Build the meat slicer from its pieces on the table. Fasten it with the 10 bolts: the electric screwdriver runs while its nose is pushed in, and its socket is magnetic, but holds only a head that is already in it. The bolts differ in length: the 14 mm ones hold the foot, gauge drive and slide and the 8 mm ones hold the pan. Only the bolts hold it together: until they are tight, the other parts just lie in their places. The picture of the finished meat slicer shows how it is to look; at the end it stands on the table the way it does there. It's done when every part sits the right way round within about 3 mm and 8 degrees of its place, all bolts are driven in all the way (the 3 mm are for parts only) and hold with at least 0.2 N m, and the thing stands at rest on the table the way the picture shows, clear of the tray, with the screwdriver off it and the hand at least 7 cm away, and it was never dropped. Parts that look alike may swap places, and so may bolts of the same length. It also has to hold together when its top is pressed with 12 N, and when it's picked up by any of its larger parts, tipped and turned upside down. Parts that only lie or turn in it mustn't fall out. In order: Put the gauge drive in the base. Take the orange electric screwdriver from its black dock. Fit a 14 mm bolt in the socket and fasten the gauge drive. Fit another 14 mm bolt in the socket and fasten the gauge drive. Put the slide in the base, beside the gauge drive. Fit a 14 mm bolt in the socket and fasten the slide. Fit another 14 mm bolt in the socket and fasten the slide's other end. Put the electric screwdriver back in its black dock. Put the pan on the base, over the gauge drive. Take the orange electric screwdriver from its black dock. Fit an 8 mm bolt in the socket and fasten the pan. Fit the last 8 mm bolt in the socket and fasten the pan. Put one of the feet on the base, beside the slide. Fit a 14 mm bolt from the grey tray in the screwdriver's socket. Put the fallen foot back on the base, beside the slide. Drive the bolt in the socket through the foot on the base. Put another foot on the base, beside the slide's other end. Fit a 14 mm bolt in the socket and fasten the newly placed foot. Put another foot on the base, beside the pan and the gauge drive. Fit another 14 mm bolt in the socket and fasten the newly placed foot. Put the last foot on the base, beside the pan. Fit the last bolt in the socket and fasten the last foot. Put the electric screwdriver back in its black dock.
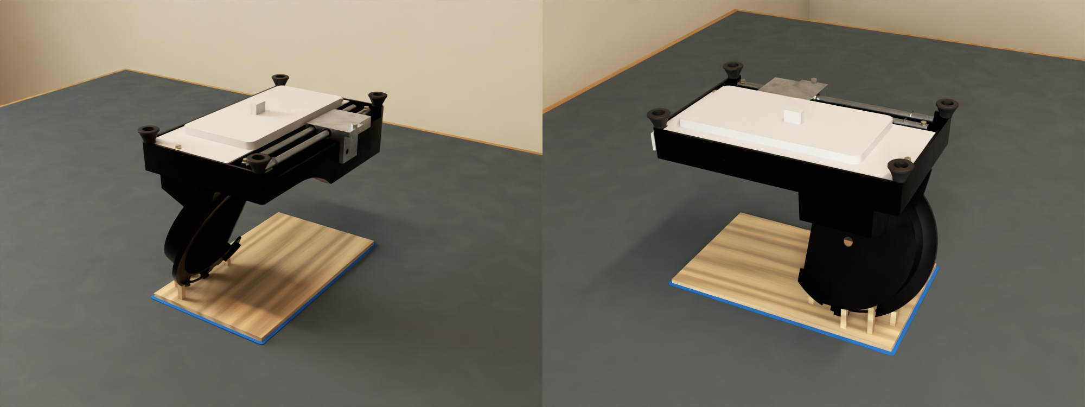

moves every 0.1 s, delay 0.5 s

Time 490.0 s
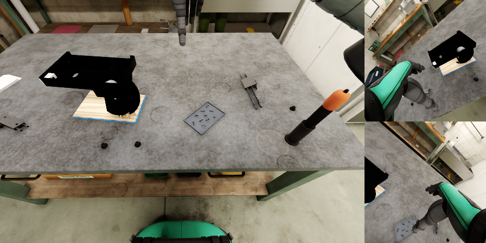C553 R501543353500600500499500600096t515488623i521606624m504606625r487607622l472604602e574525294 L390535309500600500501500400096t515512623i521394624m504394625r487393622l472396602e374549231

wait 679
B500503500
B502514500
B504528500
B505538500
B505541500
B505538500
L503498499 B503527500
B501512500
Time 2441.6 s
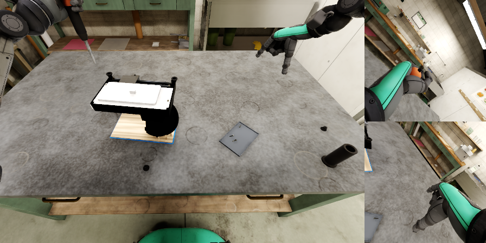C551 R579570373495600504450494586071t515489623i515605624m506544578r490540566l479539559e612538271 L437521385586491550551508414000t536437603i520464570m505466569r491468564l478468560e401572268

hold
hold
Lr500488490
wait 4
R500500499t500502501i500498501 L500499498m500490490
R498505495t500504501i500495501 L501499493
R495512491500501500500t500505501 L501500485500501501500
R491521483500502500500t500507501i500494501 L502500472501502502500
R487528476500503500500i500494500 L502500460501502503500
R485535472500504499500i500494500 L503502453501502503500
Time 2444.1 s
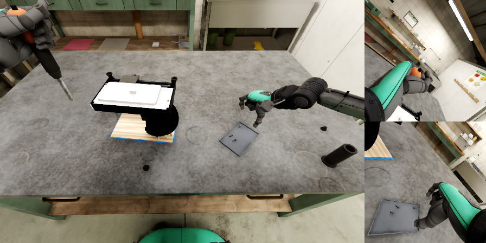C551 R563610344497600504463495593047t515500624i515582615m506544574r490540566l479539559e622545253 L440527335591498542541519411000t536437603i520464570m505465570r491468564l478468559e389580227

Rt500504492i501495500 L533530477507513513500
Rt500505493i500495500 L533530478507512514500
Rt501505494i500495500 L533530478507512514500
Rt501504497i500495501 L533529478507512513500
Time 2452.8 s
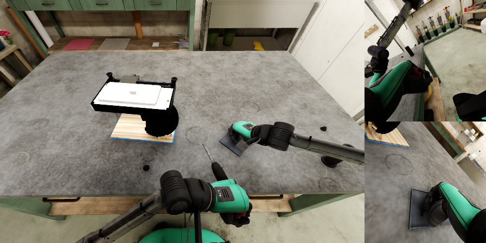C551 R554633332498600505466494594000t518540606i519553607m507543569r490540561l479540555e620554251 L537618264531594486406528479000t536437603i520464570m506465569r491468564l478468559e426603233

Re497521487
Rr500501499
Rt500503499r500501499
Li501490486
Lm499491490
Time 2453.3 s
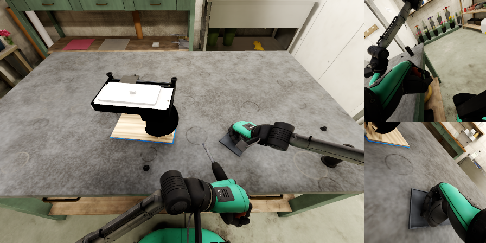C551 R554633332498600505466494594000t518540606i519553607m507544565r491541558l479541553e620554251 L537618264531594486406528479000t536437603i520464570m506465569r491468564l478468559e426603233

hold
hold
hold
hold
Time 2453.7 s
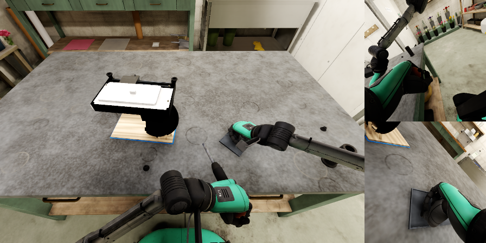C551 R554633332498600505466494594000t518540605i519553607m507545564r490542557l478541552e619559248 L537618264531594486406528479000t536437603i520464570m506465569r491468564l478468559e426603234

hold
R500500500
R500498500499500500500
R499494498499503500500
R496490495500508500500
R490488489499518500500
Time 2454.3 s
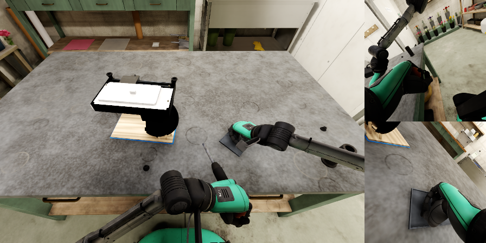C551 R554633332498600505466494594000t518540606i519553607m507545564r490542557l478541552e619559248 L537618264531594486406528479000t536437603i520464570m505465569r491468564l478468559e426603233

R484487484498529501500 Lr499488490
R481489489498539501500
R481494500498545501500i501496498e466539525
R482499514497548501500
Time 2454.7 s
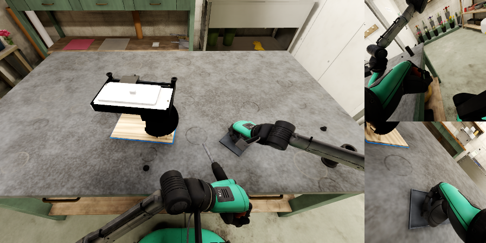C551 R554632331498600504469495595000t518540606i519553608m507545564r490542557l478541552e619559248 L537618264531594486406528479000t536437603i520464570m505465569r491468564l478468559e426603233

R484503528497549500500 Lm500490490
R485505536497548500500e433528542
R485506538497547500500 Lr500488490
R487506533498541500500
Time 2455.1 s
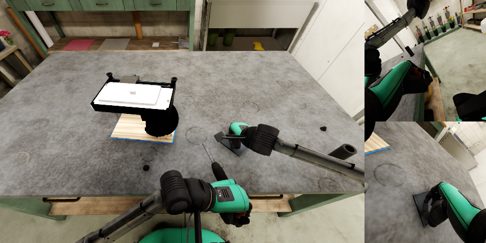C551 R547627327498600503515498599000t517540606i519553608m507545564r490542557l478541552e615566250 L537618264531594486406528479000t536437603i520464570m505465569r490468564l478468559e426603234

R490508525498532500500
R494508516499520500500
R496508508500510500500 Li502490486
R499507502
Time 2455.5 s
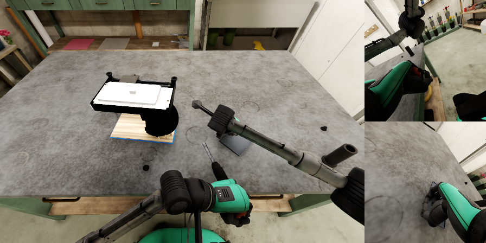C551 R541629338497600500576502564000t517540606i519553608m507545564r490542557l478541552e592581265 L537617264531594486406528479000t536437603i520464570m505465569r490468564l478468559e426603233

R500505500501501500500i500497498
R500503500t500501499i500499499 Lr501488489
Rt500499500i500501500
Lm500490491
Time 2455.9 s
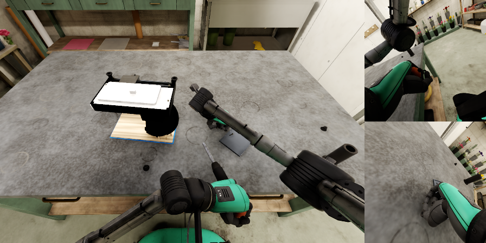C551 R537632348496600498596504528000t517540606i519553608m507545564r490542557l478541552e571583276 L537618264531594486406528479000t536437603i520464570m505465569r490468564l478468559e426603233

Rt500498500i500502500
Rt500498500 Lr500488490
Ri500503501
R500499500
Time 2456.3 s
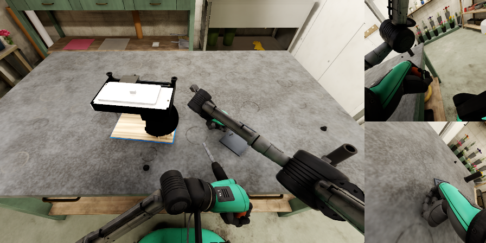C551 R537634349496600499596504526000t517540606i519553607m507544564r490542557l478541552e569583276 L537618264531594486406528479000t536437603i520464570m505465569r491468564l478468559e426603233

R500496500
R500492500499498500500i499502501
R500488500500495500500m500499503r500500502l500500502 Lm500491490l500492491
R500486501500486500500m500500506e516494500
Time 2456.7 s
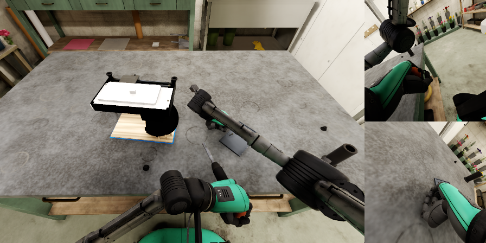C551 R537634348496600499596504526000t517538606i519553606m507544564r490542557l478541552e569583276 L537618264531594486406528479000t536437603i520464570m506465570r491468564l478468559e426603233

R499487501500475500500m500500506r500499506l500498505
R499490502500463500500r500499504
R499494502500453500500m500500502r500500503l500500503
R499495502500448500500m499500502r500500502l501500502e545486487
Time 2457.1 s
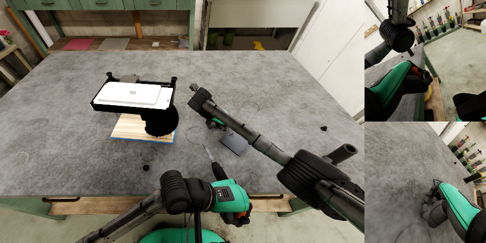C551 R537632348496600499596504528000t517538606i519556608m507544564r490542557l478541552e569583276 L537618264531594486406528479000t536437603i520464570m506465570r491468564l478468559e426603233

R499495502500447500500m499500502r500500502
R499495502500447501500m500500502r500500502
R499496502500447501500m500500502r500500502l500500501
R499497503500448501500t500500501r500499501
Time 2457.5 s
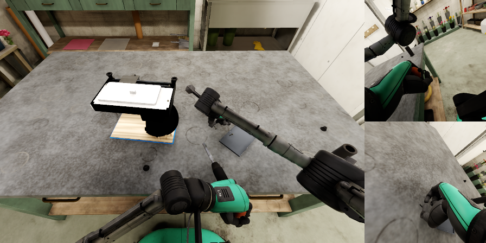C551 R537627349497600497575504566000t517538606i519557608m507544571r490541563l478539557e579581275 L537618264531594486406528479000t536437603i520464570m506465570r491468564l478468559e426603233

R499499503500449502500e517479501
R499501503500451502500
R500502504500454501500
R499503504500456501500
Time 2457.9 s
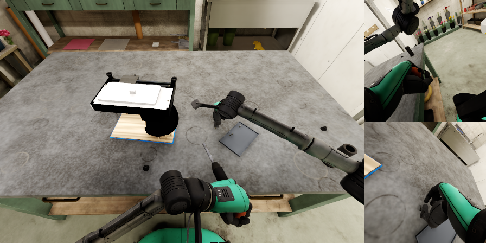C551 R536626350501600496506504600000t517538606i519557608m506544573r490541565l479539559e596574269 L537618264531594486406528479000t536437603i520464570m506465570r491468564l478468559e426603233

R499503503500455502500 Ll500493490
R499503503500454501500
R499503503500454501500
R498504502500456501500
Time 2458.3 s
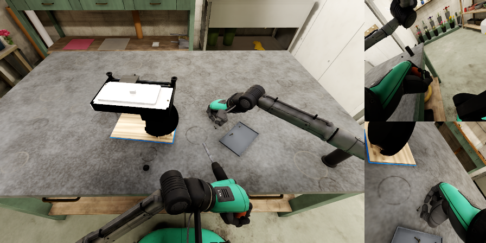C551 R536626351504600497430505571000t517537607i519557608m506544574r490540566l479539559e602566270 L537618264531594486406528479000t536437603i520464570m506465570r491468564l478468559e426603233

R498503501500465500500
R499501501500476500500
R500500500500487500500
Lm499491490
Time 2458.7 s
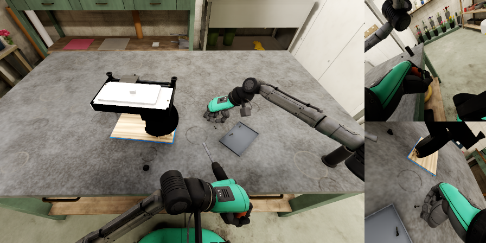C551 R536627352504600499402504520000t517537607i519557608m506544574r490540566l479539559e596566276 L537618264531594486406528479000t536437603i520464570m506465569r491468564l478468559e426603233

hold
hold
hold
Lr499488490
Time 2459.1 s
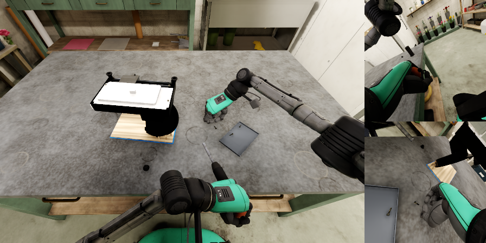C551 R535628353503600500403503475000t517537607i519557608m506544574r490540566l479539559e583565285 L537618264531594486406528479000t536437603i520464570m506465569r491468564l478468559e426603233

hold
hold
Li501490486r500488490
hold
Ll501492490
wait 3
Lm500490490
L501499500l499490489
L509500500
L519501500e520504500
L533502500
L543503500
L548503501501499501500r501488490
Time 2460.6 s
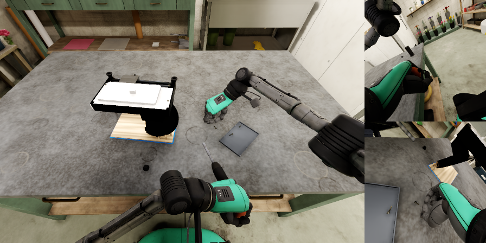C551 R535629353503600501404503473000t517537607i519557608m506544574r490540566l479539559e581564285 L537618264531594486406528479000t536437603i520464570m505465569r490468564l478468559e426603233

L546503501
L535501501
L523500500
L511500499
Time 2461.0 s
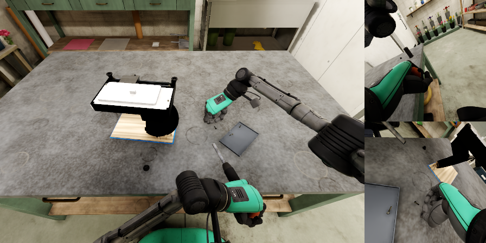C551 R535629353503600501404503473000t517537607i519557608m506544574r490540566l479539559e581564286 L547619264531594485406528479000t536437603i520464570m505465569r490468564l478468559e434604234

hold
hold
hold
Li502491486m500490490r500488490
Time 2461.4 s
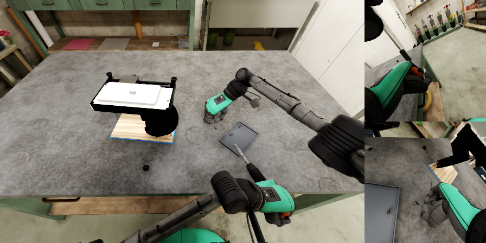C551 R535629353503600501404503473000t517537607i519557608m506544574r490540566l479539559e581564286 L564621264530594485406527479000t536437603i520464570m505465569r491468564l478468559e451604237

hold
hold
hold
hold
hold
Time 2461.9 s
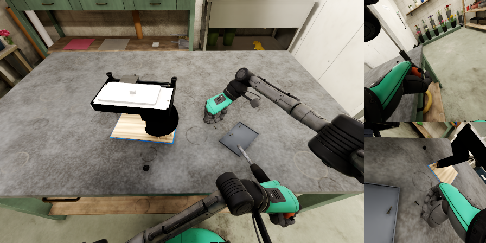C551 R535629353503600501404503473000t517537607i519557608m506544574r490540566l479539559e581564286 L566621264531594486406527478000t536437603i520464570m506465569r491468564l478468559e453604238

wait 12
Lm500490491
hold
hold
hold
hold
hold
hold
Lm500491490
hold
hold
hold
hold
hold
Li501490486
hold
hold
hold
hold
Lr499488490
hold
Rt500501500i500499500
R500502499500499499500t500505500i500495500 L497499506499501501500r500488490e499499509
R500506498500497499500 L494500513496501504500e496495522
R499509498500497500500t500502500i500497500 L488503525492501508500
R499511498500497500500t501502498i501497498m500500499r500500499l500500499 L483506536488502510500m499491490e499486543
R499509499t501504497i501496497m500500497r500500497l500500497 L481507541486503511500e497481550
R500506500m500500497l501500497 L480506542487503511500e498477548
Rm500500497r500500497 L484506536490502508500
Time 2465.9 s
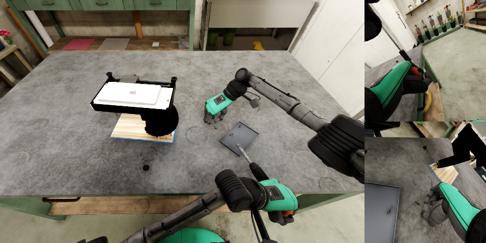C551 R535629353504600501404504472000t517540607i519554608m506544574r490540566l479539559e581564286 L565621266530594484406526479000t536437603i520464570m506465569r490468564l478468559e453604239

Rm500500497r500500497l501501498 L489508527495501505500e501486522
Rm500500497l500500498 L494507517499500503500e498490516
Rm500500497r500500497l500500498 L496504511e496492511
R500500500m500500497r500501498l500500498 L498501505
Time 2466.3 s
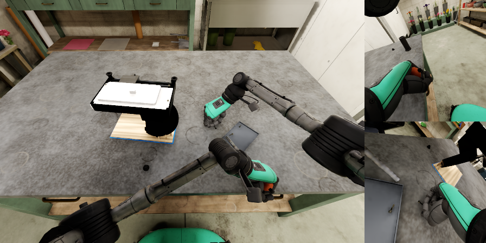C551 R535633352504600501405504469000t518542606i519553607m506544572r490540564l479539557e579565286 L558624280515593466403508479000t536437603i520464570m505465569r490468564l478468559e452598256

Rm500500497r500501498l500501498 L499499502501500500500r501488490
Rm500501498 Lm500490491
Rr500501499l500501499
hold
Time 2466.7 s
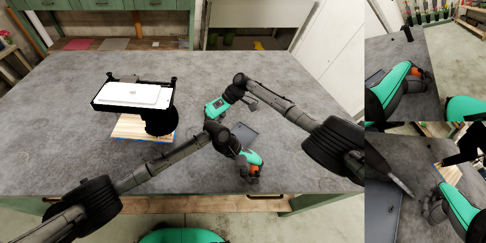C551 R535634352504600501405504469000t518542606i519553607m506544568r490540561l479540555e578566286 L554627290508590458402499480000t536437603i520464570m505465569r490468564l478468559e453591267

Rr499501499 Li502491486
hold
hold
hold
Lm500491490
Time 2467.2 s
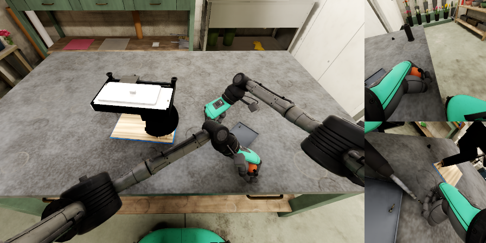C551 R535634352504600501405504469000t518542606i519553607m506545565r490542558l478541552e578566286 L553628291508590458402499480000t536437603i520464570m505465570r491468564l478468559e452591268

hold
Lr500488490
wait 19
Ll500490489
hold
hold
hold
hold
hold
hold
hold
Li501490486
hold
hold
hold
L500499501r499488490
L500499502
L500499502l499491489
L500500502r500488490
L500501503
L499500504
L499499503
L499499503m500490491
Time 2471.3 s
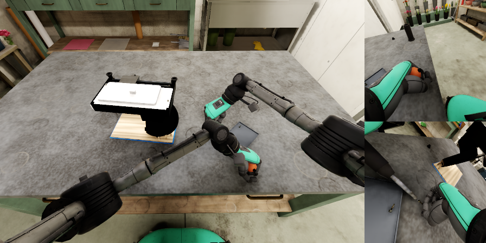C551 R535634352504600501405504469000t518542606i519553607m506545565r490542558l478541552e578566286 L553628292508590458402499480000t536437603i520464570m505465569r490468564l478468559e452591268

Ll500491490
hold
hold
hold
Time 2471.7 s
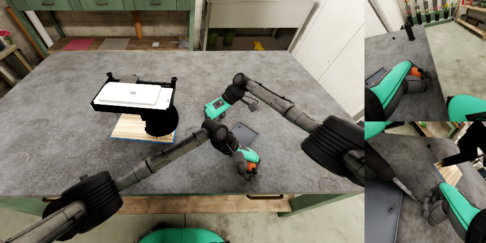C551 R535634352504600501405504469000t518542606i519553607m506545565r490542558l478541552e578566286 L553628293508590458402499480000t536437603i520464570m505465569r490468564l478468559e453590268

hold
Lr501488490
hold
Ll501491490
Ll500491490
Li502491486
Lm500491490l500491489
hold
hold
Ll500491490
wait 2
L500499500r500488490
L500500500
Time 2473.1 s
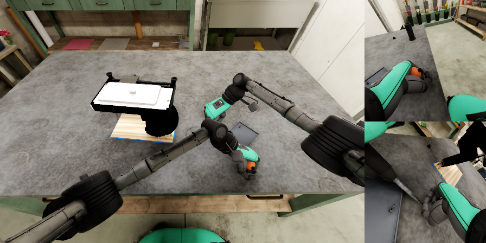C551 R535634352504600501405504469000t518542606i519553607m506545565r490542558l478541552e578566286 L553629293508590458402499480000t536437603i520464570m506465569r491468564l478468559e453590269

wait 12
Lm499490491
hold
hold
L500500500
hold
L500500500
hold
hold
Lm500491490
Li501490486
hold
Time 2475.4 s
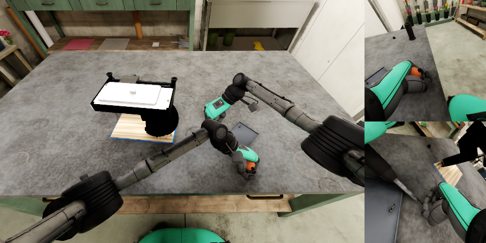C551 R535634352504600501405504469000t518542606i519553607m506545565r490542558l478541552e578566286 L553629294508591458402499480000t536437603i520464570m505465570r491468564l478468559e453590269

Ll499491490
Ll500491490
hold
Lr499488490l500491490
hold
hold
Lr500488490
Ll500492491
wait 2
L499500499
L498500502
L496499508
hold
L501499499
Lm500490490r501488490
L500499503
L499499503
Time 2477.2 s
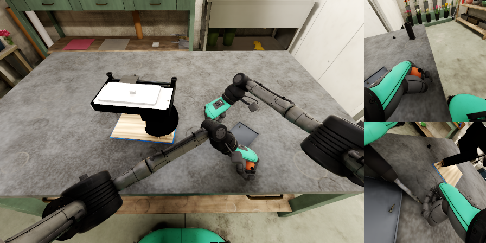C551 R535634352504600501405504469000t518542606i519553607m506545565r490542558l478541552e578566286 L552629295508591459402499480000t536437603i520464570m505465569r490468564l478468559e453590269

L499499497
Li502491486
L498499502
L498500506
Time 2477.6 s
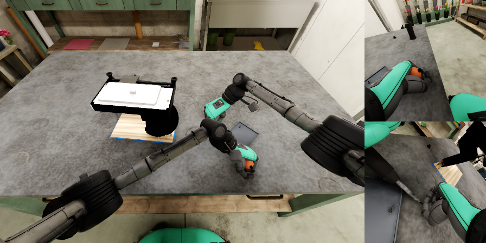C551 R535634352504600501405504469000t518542606i519553607m506545565r490542558l478541552e578566286 L552629295508591459402499480000t536437603i520464570m505465569r491468564l478468559e453590269

hold
L499499503
hold
hold
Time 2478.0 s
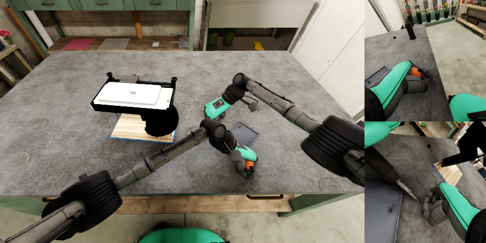C551 R535634352504600501405504469000t518542606i519553607m506545565r490542558l478541552e578566286 L552629295508591459402499480000t536437603i520464570m505465569r491468564l478468559e452590269

hold
Lr500488490
hold
hold
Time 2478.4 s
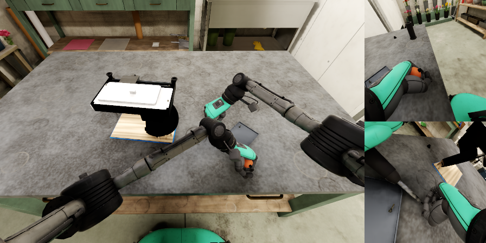C551 R535634353504600501405504469000t516542606i519553607m506545565r490542558l478541552e578566286 L552629296508591459402499480000t536437603i520464570m506465569r491468564l478468559e453590269

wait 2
Ll500493490
R500498500
R499495500
R499490501 L499498501
R500487502 L500496498
R500489502 L499492493
R499492501e504495502 L496489489l501492490
L494488490500500500500
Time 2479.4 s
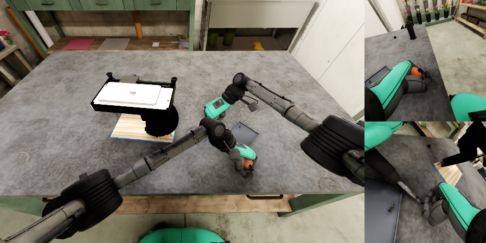C551 R535634353504600501405504469000t516542606i519553607m506545565r490542558l478541552e578565286 L552629296507591459402499480000t536437603i520464570m506465569r491468564l478468559e453590269

R500498500 L495490492
L497493495
L499498498
hold
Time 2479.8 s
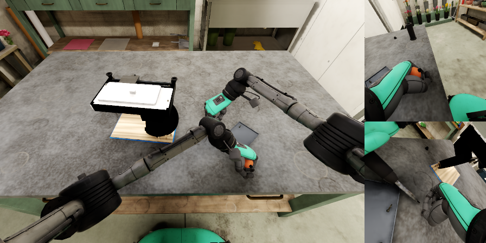C551 R535629353504600501405504469000t517542606i519553607m506545565r490542558l478541552e579564286 L551627294508591458402499480000t536437603i520464570m506465569r491468564l478468559e452590269

hold
hold
Lr499488490
Li501491486
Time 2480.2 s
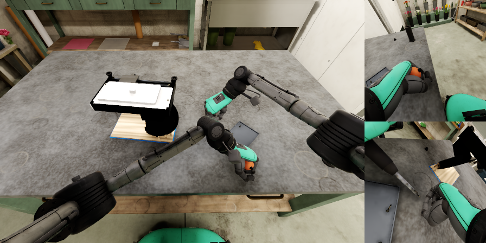C551 R535628353504600501405504469000t517542606i519553607m506545565r490542558l478541552e580563287 L549624291508590458402499480000t536437603i520464570m506465569r491468564l478468559e449591268

Lm500490491
hold
Ll499490490
Lr500488490
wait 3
Lm500491490
hold
